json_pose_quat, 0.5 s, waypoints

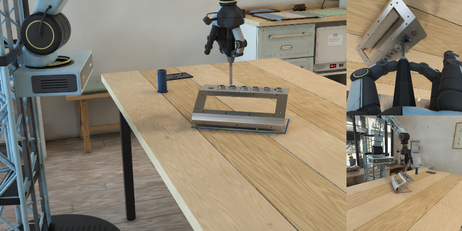R 676 87 227, 6 7 -100, -43 90 4, 22, tips 0 -26 158, 30 106 171, 0 19 160, -30 94 176. Camera 408 -1680 579, 3 95 -31, 100 -4 -3
{"arm": {"position": [0.676, 0.087, 0.227], "rotation": [0.035, -0.222, 0.974, 0.026], "gripper": 0.022, "thumb": [0.000, -0.026, 0.158], "index": [0.030, 0.106, 0.171], "middle": [0.000, 0.019, 0.160], "ring": [-0.030, 0.094, 0.176]}}

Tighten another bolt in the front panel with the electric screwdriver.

{"arm": {"position": [0.676, 0.087, 0.224], "gripper": 0.006, "thumb": [0.000, -0.013, 0.152], "middle": [0.000, -0.001, 0.148], "ring": [-0.030, 0.095, 0.176]}}
